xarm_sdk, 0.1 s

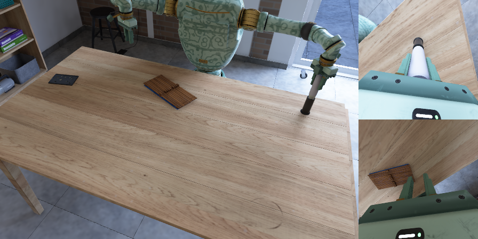R 490 -320 267, 1 0 -100, -45 -89 0, 27. L 393 644 175, 0 0 -100, 71 70 0, 36. Base. Camera 1646 433 948, -68 -27 -68, -38 93 1
right.set_servo_cartesian([490.0, -319.7, 266.9, -179.9, -0.3, -26.6])
right.set_gripper_position(207)
left.set_servo_cartesian([392.8, 644.2, 175.2, -179.8, 0.1, 134.5])
left.set_gripper_position(278)
base.move(0.0, 0.0, 0.0)

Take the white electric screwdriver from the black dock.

right.set_servo_cartesian([490.2, -319.5, 266.9, -179.8, -0.3, -26.5])
left.set_servo_cartesian([392.7, 644.2, 177.6, -180.0, 0.1, 134.5])
left.set_gripper_position(201)
